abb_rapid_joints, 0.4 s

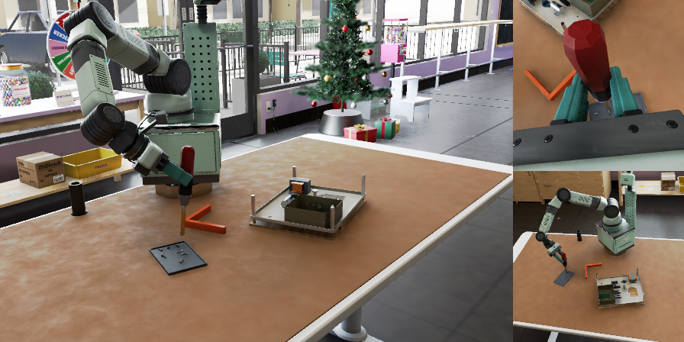R joints 30 59 35 87 16 65 56, 484 50 200, -28 71 -65, 93 36 -1, 31. Camera 1654 177 572, -95 4 -30, 5 100 -2
MoveAbsJ [29.8,58.9,34.7,86.7,16.3,64.9,55.7], vmax, fine, tool0;
g_MoveTo 30.8;

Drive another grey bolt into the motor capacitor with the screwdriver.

MoveAbsJ [17.7,48.8,29.3,98.1,12.7,47.5,66.2], vmax, fine, tool0;
g_MoveTo 0.0;
